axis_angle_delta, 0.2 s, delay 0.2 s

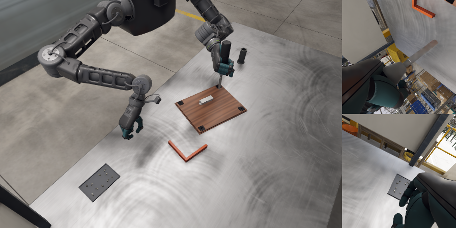R 427 -487 141, 13 0 -99, 2 -100 0, 7, tips 18 31 107, 18 63 108, 6 44 74, -10 40 66. L 601 -56 322, 94 30 -18, -25 94 25, 0, tips 36 -62 104, 20 -36 73, 5 -36 72, -9 -31 69. Base. Camera 936 -801 962, -45 47 -76, 72 69 0

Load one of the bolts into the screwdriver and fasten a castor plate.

right position: -2.1 -7.4 -3.7; rotation: -0.04 -0.14 -0.99 27.0; gripper: 0.7; thumb: 0.0 0.0 0.0; index: 0.0 0.0 0.0; middle: 0.0 0.0 0.0; ring: 0.0 0.0 0.0
left position: 0.0 0.0 0.1; rotation: -0.29 0.96 0.02 0.4; thumb: -0.2 -1.1 -0.7; index: 0.2 -0.6 -2.2; middle: 0.0 -0.7 -2.2; ring: 0.0 -1.1 -2.3
